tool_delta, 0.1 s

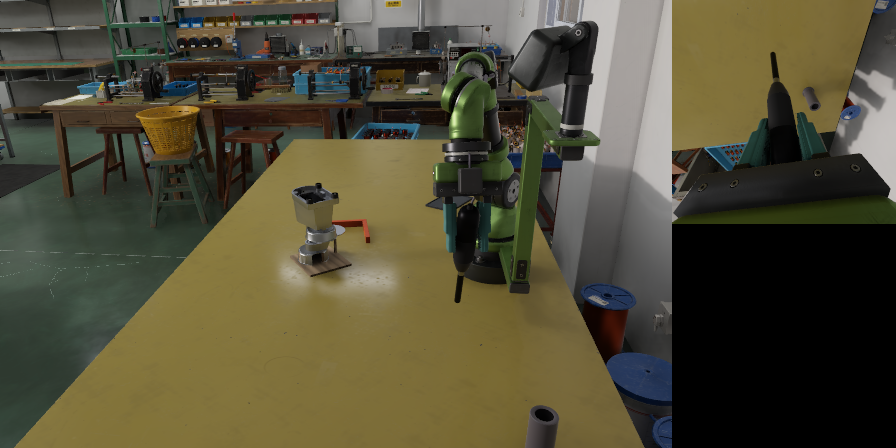R 186 353 737, 0 96 -29, 100 -2 -8, 37. Camera 648, -1 39 92, 100 4 0

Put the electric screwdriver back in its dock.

R462526520490492479463
